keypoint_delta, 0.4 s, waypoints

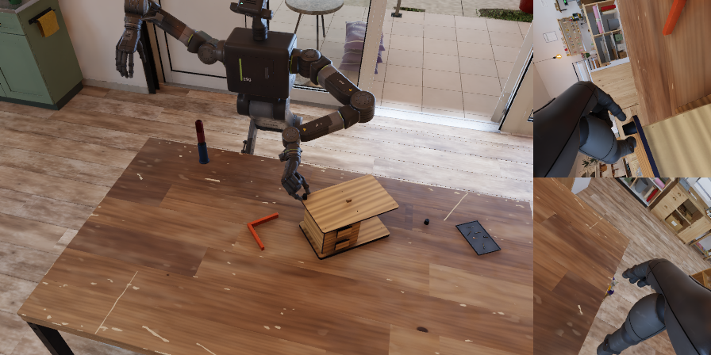R -502 819 1489, 0 100 0, -26 0 -97, 96, tips 15 -12 123, 21 106 124, 4 106 125, -13 107 122, -28 104 102. L 123 1121 1099, 61 50 -62, 71 -1 70, 15, tips 15 -26 124, 15 -68 126, 6 -44 73, -10 -40 65, -22 -39 58. Base. Camera 2065, -1 69 73, 100 1 0

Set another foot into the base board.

R500500500t500500500 L496496505496499498502499504t499500500m500500501r500500501l500501501 B500500500
